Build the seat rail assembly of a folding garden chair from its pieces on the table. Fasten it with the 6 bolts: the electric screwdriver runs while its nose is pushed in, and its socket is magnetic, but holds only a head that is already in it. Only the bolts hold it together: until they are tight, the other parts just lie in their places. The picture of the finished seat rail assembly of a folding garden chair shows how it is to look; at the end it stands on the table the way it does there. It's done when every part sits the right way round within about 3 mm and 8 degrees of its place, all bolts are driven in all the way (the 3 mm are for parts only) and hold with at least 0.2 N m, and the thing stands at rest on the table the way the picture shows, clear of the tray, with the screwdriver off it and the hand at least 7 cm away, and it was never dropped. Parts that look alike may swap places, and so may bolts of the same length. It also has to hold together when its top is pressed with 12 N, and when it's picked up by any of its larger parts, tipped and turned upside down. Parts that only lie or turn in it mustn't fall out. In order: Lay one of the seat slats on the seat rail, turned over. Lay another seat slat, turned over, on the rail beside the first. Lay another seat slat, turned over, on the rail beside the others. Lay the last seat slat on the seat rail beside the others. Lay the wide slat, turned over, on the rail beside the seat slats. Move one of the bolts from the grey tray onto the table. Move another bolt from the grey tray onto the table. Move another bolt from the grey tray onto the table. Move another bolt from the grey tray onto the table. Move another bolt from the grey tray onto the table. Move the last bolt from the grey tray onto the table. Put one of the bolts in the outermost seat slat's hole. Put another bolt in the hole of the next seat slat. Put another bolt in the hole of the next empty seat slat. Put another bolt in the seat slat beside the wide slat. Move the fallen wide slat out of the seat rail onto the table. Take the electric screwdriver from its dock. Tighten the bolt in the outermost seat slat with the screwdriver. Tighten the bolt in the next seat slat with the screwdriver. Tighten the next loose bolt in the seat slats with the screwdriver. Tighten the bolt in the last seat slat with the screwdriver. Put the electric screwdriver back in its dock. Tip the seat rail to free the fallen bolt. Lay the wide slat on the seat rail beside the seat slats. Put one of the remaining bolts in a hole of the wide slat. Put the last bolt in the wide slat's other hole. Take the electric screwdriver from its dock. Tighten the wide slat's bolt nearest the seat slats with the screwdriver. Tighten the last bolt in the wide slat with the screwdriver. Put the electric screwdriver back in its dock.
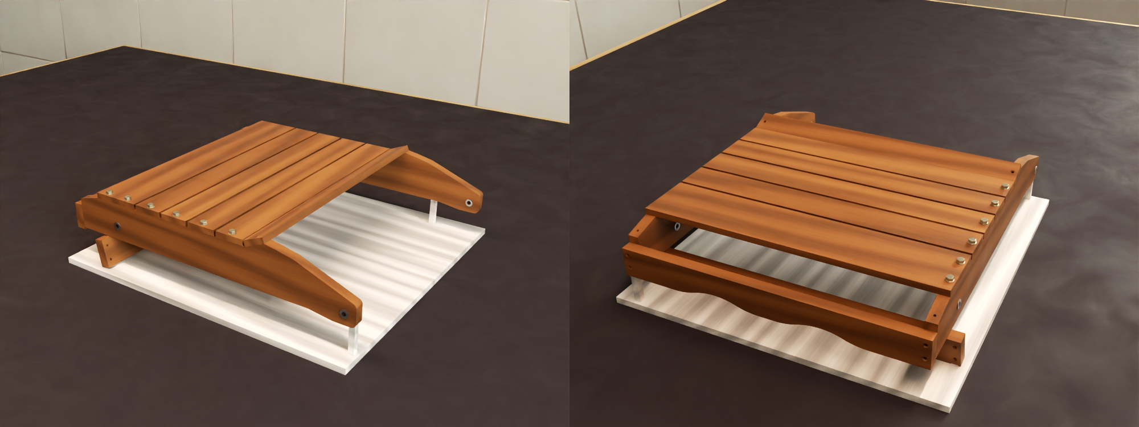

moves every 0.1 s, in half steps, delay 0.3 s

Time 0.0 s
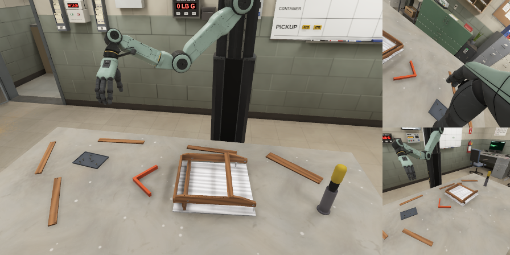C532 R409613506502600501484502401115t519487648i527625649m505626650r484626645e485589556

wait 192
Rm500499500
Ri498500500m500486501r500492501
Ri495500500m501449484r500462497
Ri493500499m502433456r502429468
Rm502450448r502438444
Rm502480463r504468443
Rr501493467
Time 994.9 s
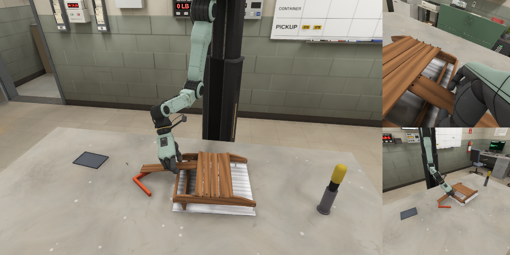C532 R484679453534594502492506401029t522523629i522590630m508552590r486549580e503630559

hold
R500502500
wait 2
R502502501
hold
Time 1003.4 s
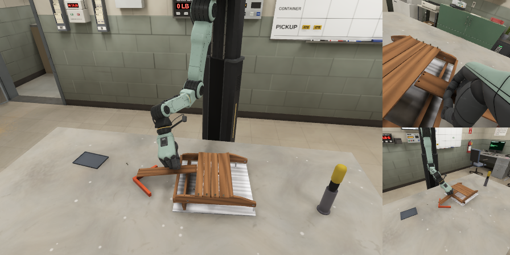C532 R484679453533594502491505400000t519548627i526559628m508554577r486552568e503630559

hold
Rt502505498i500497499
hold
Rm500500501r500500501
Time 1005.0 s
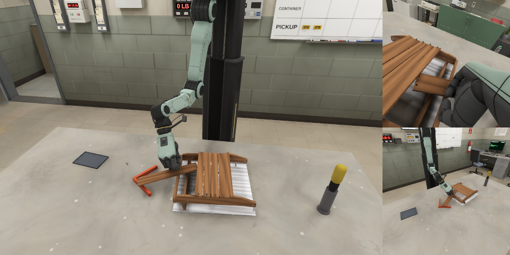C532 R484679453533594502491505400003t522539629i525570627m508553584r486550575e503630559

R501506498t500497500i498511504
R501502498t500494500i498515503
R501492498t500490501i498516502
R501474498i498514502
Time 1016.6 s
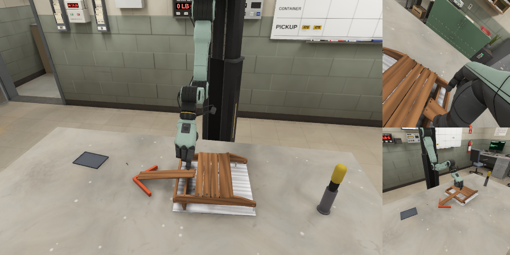C532 R498655436502600504483504402042t519514649i519598650m508553590r486548579e511625545

R500528500
R500524500
R500514500
R502506501
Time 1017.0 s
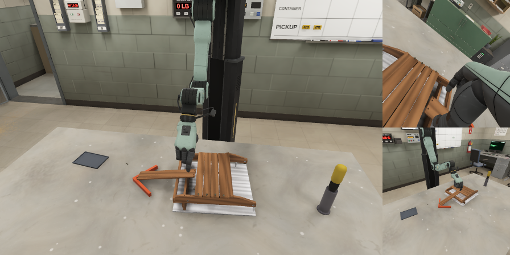C532 R498657437502600504483504402042t519514649i519598650m508553590r486548579e511626546

hold
R500500500
hold
hold
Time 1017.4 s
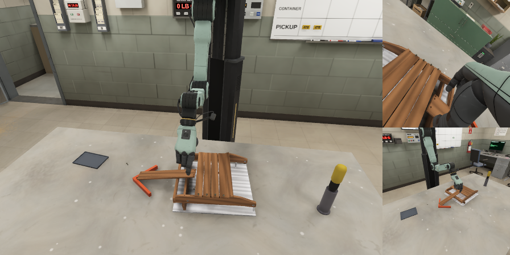C532 R498662437502600504483504402042t519514649i519598650m508553590r486548579e511626547

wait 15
R500512500
R502524501
R502530501
R502532501
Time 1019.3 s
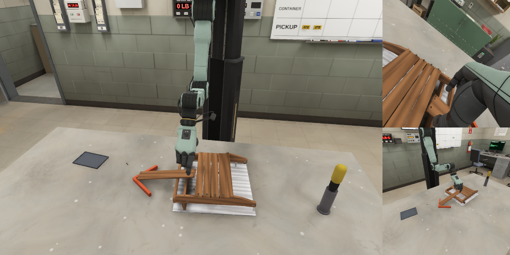C532 R498662437502600504483504402042t519514649i519598650m508553590r486548579e511626547

R502526501
R502520501
R500514500
R500512500
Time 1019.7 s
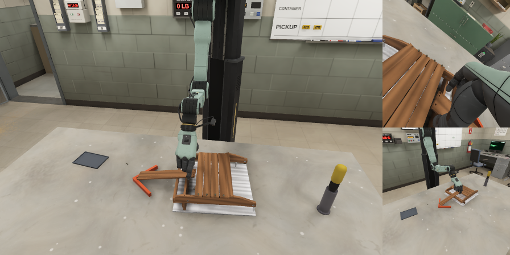C532 R498669437502600504483504402042t519514649i519598650m508553590r486548579e512627549

hold
hold
R500500500
hold
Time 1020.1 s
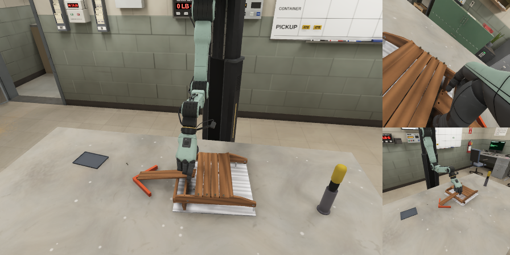C532 R498672437502600504483504402042t519514649i519598650m508553590r486548579e512627549

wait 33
Rt500504500i500498500
Rt500507500i500495500
Ri500495500
Rt500504500i500495500
Rt500503500i500495500
Rt500503500i500495500
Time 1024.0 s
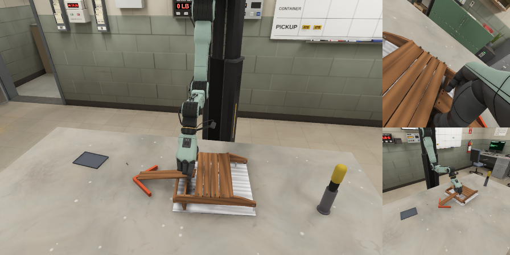C532 R498672437502600504483504402035t519519649i519595650m508553590r486548579e512627549

Rt500503500i500495500
Rt500504500i500495500
Rt500499500i500499500
Rt501504499i501496499m500500499
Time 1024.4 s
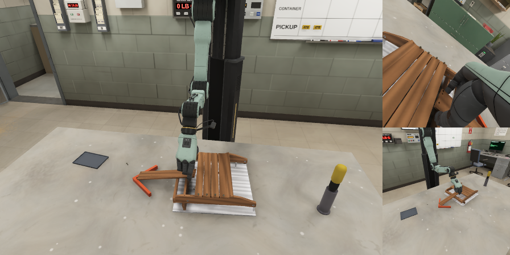C532 R498672437502600504483504402029t519523649i519589650m508553590r486548579e512627549

Rt501508499i501492499m500500496r500500497
Rt501511498i501490498
Rm500500496r500500496
Ri501492499m500500496r500500497
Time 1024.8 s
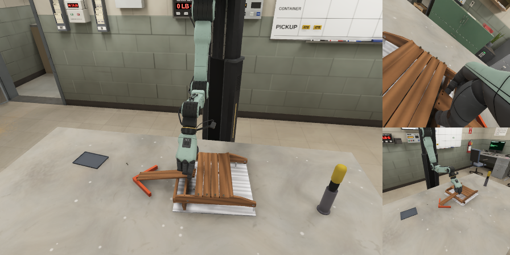C532 R498672437502600504483504402026t519524649i520586650m508553589r486548579e512627549

R499498502m500500496r500500497
R493484502m500500496r500501497
R488468503499502502500t500509499i501491498m500500496r500501497
R479446504m500500496r500501497
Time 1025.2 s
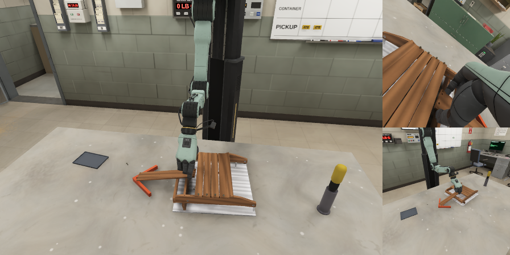C532 R498672437502600504483504402022t520527648i520584650m508553583r486548574e512627549

R469432506497500500500m500500497r500501497
R458422508m500501497r500501497
R451418510t501510498r500501498
R443418511r500502498
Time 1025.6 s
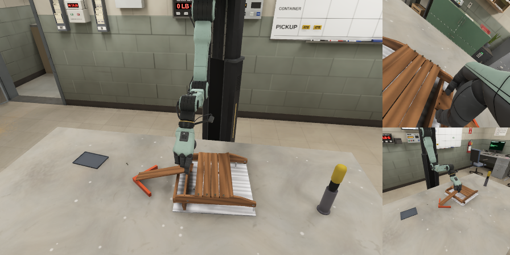C532 R495663438502600502482503402022t519527648i520583650m508553578r486550570e511627549

R434422512501502498500
R426426513500504497500
R422432514499504494500t501509499
R416438515501506493500
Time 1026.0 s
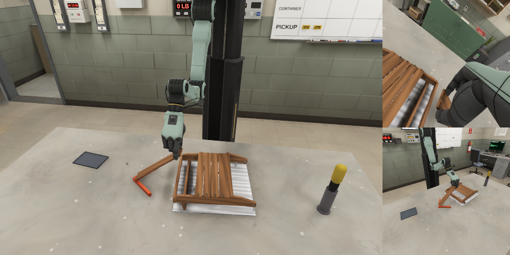C532 R483645440502600501482501402022t519527648i520583650m508554576r486552567e506625546

R412444517499508492500
R411448518497510485500
R410450520493512477500
R420458533489518468500
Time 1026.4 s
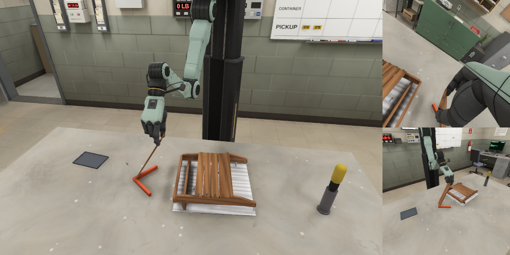C532 R466631443507600500478501402022t520527649i520583650m508554576r486552567e497621540

R434470550486524463500
R464492571482528462500
R491508585479530463500
R503516592479532463500
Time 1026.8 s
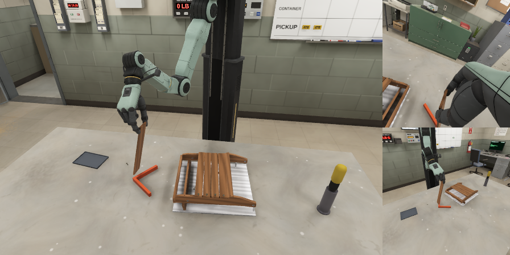C532 R448621449526596491467501406022t520527649i520583650m508554576r486552567e484616539

R504520591479530463500
R497532577477522461500
R484544564476516460500
R468548553475508464500
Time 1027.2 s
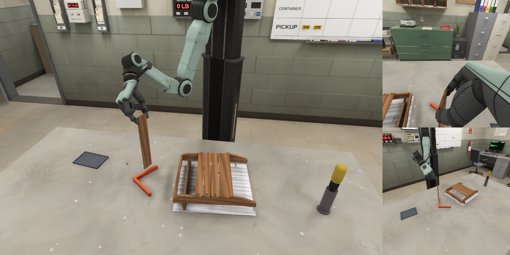C532 R447622467547582468445499416022t520527649i520583650m508554576r486552567e486625557

R454544545478502473500
R443532546487500482500
R436520551493500492500
R435518556
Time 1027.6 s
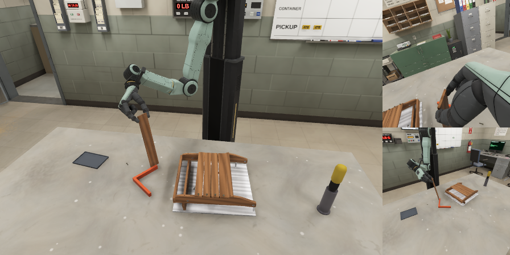C532 R444629479561561450437500422022t520527649i520583650m508554576r486552567e494631573

R436522554
R438526552
R438530552
R440536549503500502500
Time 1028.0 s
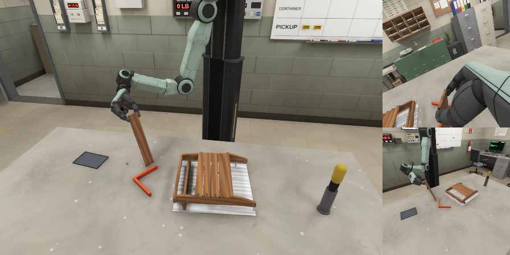C532 R429635491566552446437500422022t520527649i520583650m508554576r486552567e488630576

R441540548505500504500
R445544546508500506500
R448548546508500509500
R452554541510500510500
